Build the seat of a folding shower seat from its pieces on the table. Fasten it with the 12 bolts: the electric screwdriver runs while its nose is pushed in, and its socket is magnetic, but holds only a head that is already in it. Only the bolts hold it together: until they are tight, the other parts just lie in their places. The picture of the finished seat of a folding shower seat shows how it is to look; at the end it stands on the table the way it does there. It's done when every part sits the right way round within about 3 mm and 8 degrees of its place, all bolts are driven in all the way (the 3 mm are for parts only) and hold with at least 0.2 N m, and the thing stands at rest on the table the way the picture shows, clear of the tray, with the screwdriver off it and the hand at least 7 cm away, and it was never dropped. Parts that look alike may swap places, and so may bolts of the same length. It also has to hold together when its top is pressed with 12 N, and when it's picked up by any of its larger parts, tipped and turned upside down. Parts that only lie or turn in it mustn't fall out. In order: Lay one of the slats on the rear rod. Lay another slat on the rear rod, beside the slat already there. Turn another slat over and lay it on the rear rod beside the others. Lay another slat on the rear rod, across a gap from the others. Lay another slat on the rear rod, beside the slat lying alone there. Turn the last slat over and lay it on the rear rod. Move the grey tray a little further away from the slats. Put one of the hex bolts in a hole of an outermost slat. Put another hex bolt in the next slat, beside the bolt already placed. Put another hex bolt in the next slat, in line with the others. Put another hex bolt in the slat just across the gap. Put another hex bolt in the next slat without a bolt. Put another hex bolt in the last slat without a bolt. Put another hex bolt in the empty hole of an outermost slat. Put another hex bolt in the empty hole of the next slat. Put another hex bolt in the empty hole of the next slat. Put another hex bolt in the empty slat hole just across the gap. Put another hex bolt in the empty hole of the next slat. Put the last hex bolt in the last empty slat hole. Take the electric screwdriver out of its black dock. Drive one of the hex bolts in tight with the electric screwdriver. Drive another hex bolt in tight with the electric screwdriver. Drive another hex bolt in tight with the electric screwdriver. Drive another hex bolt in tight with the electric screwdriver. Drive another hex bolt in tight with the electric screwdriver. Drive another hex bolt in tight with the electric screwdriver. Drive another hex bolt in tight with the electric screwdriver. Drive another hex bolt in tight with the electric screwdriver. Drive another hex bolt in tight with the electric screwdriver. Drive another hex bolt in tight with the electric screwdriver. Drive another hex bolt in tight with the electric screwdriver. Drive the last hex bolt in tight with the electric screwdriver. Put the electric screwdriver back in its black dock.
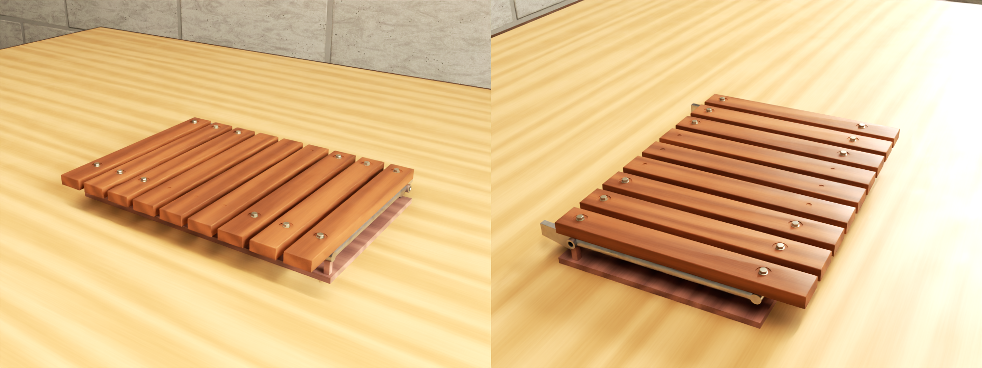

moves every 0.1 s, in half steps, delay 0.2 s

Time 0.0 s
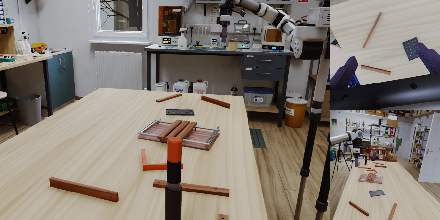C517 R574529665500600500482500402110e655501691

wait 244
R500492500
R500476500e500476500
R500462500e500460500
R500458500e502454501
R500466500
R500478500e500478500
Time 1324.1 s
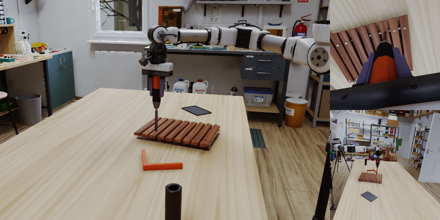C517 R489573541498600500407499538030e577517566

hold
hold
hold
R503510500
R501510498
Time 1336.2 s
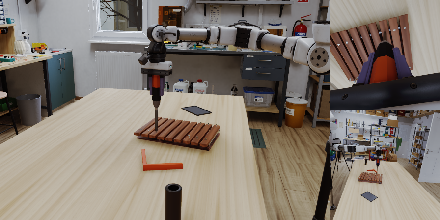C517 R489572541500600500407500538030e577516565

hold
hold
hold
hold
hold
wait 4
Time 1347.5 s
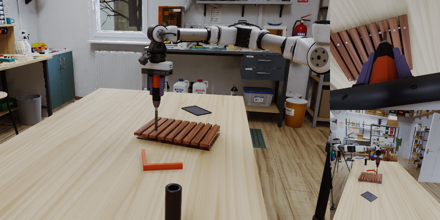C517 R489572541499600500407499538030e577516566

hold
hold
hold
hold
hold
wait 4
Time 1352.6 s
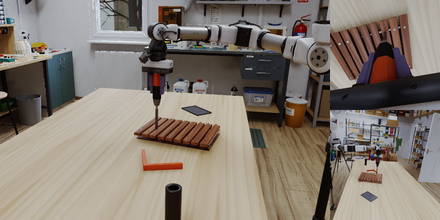C517 R490570541499600500407500538030e577515566

hold
hold
hold
hold
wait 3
R500496500
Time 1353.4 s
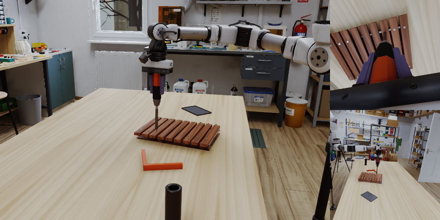C517 R490570541499600500407500538030e577515566

R500492500
R499488502
R499484504
R500484507
R501486508
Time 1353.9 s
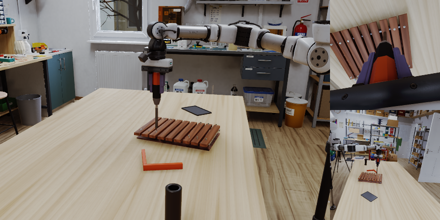C517 R489568542500600499407501538030e577515565

R501492506
hold
hold
R500498500
hold
hold
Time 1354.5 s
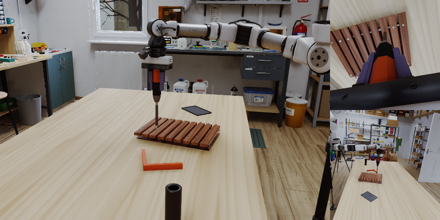C517 R489567543500600499407501538030e577514565

hold
hold
hold
hold
hold
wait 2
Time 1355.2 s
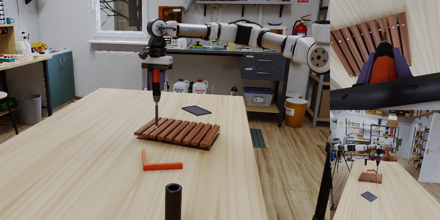C517 R489567543500600499407501538030e577514565

hold
hold
hold
hold
hold
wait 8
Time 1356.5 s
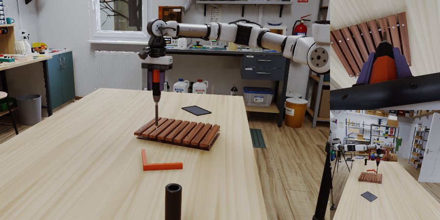C517 R489567543500600499407501538030e577514565

hold
hold
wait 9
R500498497
R499500494
R498504493
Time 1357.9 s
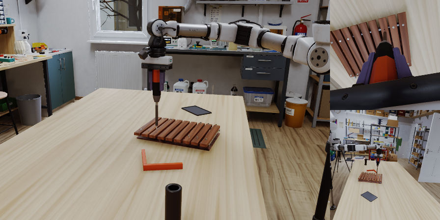C517 R489567543500600499407501538030e577514565

R499504494
R501504496
R500502497
R500502500
hold
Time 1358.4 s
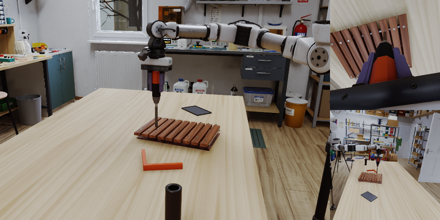C517 R489568541500600499407501538030e576515565

R500500503
hold
R500498500
R500498497
hold
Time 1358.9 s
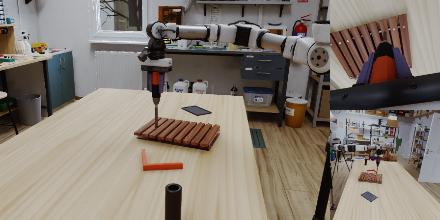C517 R489569542500600499407501538030e576515565

R501498498
hold
R502498501
R500498503
R500498503
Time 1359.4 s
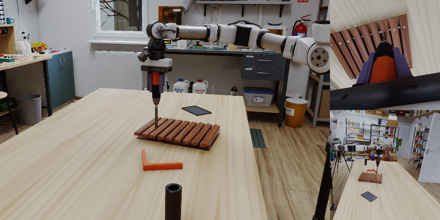C517 R489569541500600499407501538030e576515565

hold
R500498500
R498500499
hold
hold
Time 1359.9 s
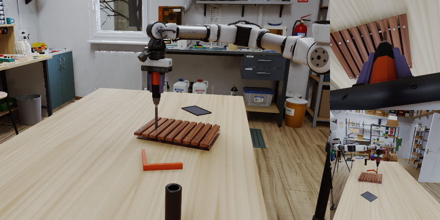C517 R489569541501600499407501538030e576515565

R500502500
hold
R500504500
hold
hold
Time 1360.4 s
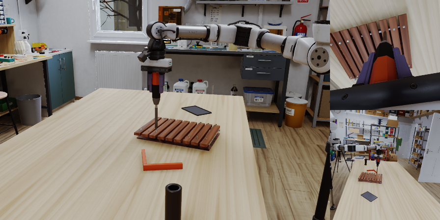C517 R489569541500600499407501538030e576515565

hold
R500502500
hold
hold
hold
hold
